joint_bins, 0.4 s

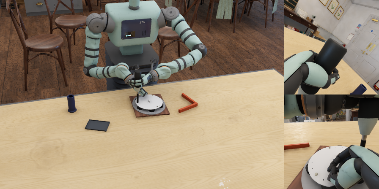R joints 9 13 -28 121 28 -65 81, 433 -20 44, 14 73 -67, 98 -18 0, 0, tips 12 42 86, 17 39 90, 6 37 62. L joints 65 34 -70 95 68 -2 81, 475 -129 172, -34 -93 -16, -94 34 1, 0, tips 17 -40 102, 20 -50 104, 4 -37 101. Torso joints 210. Base. Camera 1962 -512 1050, -81 24 -53, 28 96 2

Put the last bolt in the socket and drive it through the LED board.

128 128 128 128 128 128 128 0 128 128 128 128 128 128 128 128 128 129 128 125 126 128 131 127 0 128 128 128 128 128 128 128 128 128 128 128 128 128
